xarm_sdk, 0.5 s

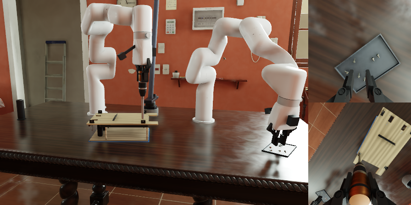R 470 81 289, 1 0 -100, -75 -66 -1, 34. L 456 639 52, -15 -7 -99, -43 90 0, 26. Camera 1505 368 386, -96 -22 -19, -22 97 1
right.set_servo_cartesian([470.2, 80.9, 288.8, -179.6, -0.6, -48.8])
right.set_gripper_position(323)
left.set_servo_cartesian([455.9, 639.1, 52.4, 180.0, -9.8, -154.8])
left.set_gripper_position(248)

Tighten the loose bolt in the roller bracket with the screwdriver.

right.set_servo_cartesian([463.2, 95.1, 291.4, -179.9, -0.7, -48.7])
right.set_gripper_position(227)
